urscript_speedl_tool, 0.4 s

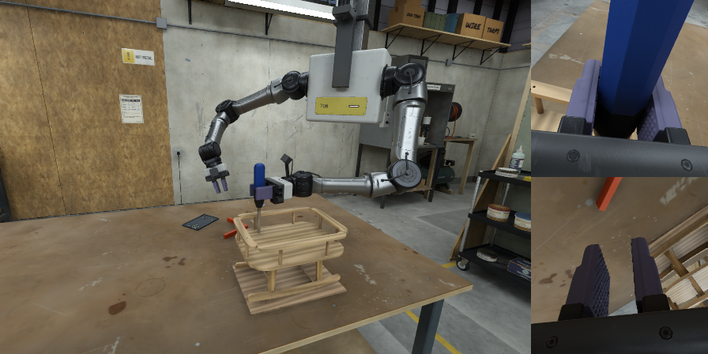R -180 329 1029, 33 91 -27, 94 -33 2, 22. L -21 238 733, -87 1 -49, -49 0 87, 32. Base. Camera 519, 1 25 97, 100 -3 0

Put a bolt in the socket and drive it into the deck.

speedl(in_tool([0.133, -0.133, 0.049, 0.15, 0.28, -1.24]), a=5) # right
rq_move(195) # right
speedl(in_tool([0.000, 0.000, 0.000, 0.00, 0.00, 0.00]), a=5) # left
rq_move(201) # left
set_base([0.000, 0.000, 0.000])
